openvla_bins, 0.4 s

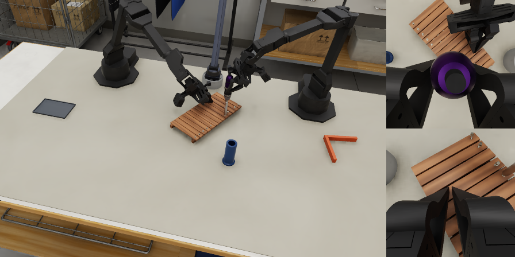R 76 -120 1372, 58 44 69, 31 67 -68, 4. L 138 -156 1232, -47 65 59, -5 -69 72, 29. Camera 887, 4 -73 -69

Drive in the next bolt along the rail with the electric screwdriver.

128 128 128 128 128 128 16 134 112 119 128 125 129 97
